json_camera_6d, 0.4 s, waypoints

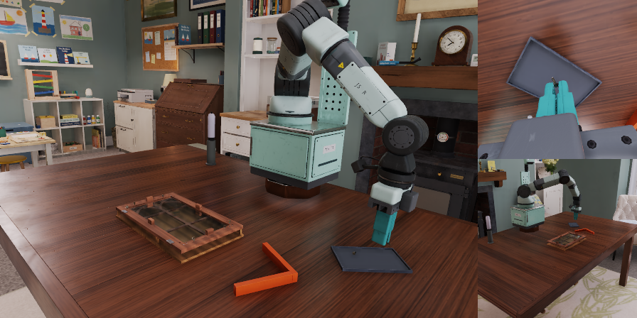R 303 165 709, -9 95 29, -72 14 -68, 6. Camera 395, 3 -97 -25
{"arm": {"position": [0.303, 0.165, 0.709], "rotation": [0.690, 0.269, -0.673, -0.719, 0.144, -0.680], "gripper": 0.006}}

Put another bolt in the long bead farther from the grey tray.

{"arm": {"position": [0.143, 0.136, 0.708], "rotation": [0.668, 0.641, -0.379, -0.584, 0.134, -0.801], "gripper": 0.000}}
